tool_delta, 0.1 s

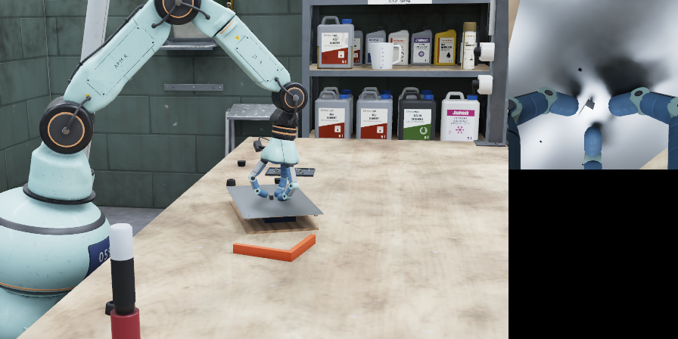R 44 442 1708, -15 99 -7, 97 16 15, 33, tips 0 -24 132, 22 12 132, -21 12 133. Base. Camera 1244, 0 21 98, 100 1 0

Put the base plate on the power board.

R501499495500500500502t500499500i502502503m500500500
